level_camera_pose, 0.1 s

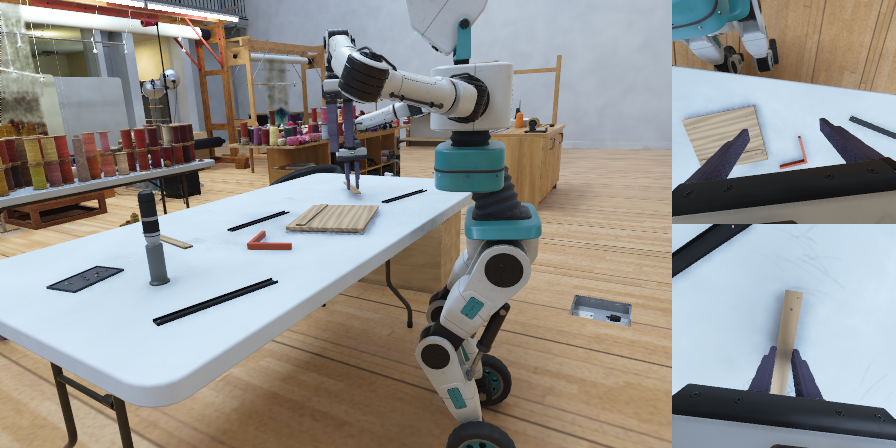R 56 374 1970, 0 100 0, -99 0 -15, 27. L 11 118 1233, 0 100 0, -30 0 -95, 128. Base. Camera 409, -1 26 96, 100 5 0
R514594742500600500401500485027 L503530558500600500470500405128 B500500500

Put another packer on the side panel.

R514589738500600500401500486012 L506530551500600500470500405128
